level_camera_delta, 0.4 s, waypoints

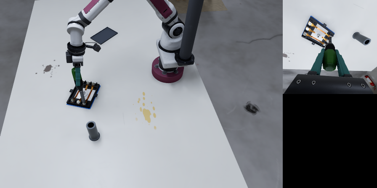R -272 739 659, -15 97 -21, 31 -15 -94, 34. Camera 1661, 0 78 62, 100 -1 0

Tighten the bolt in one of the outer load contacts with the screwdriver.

R501503494505500501466
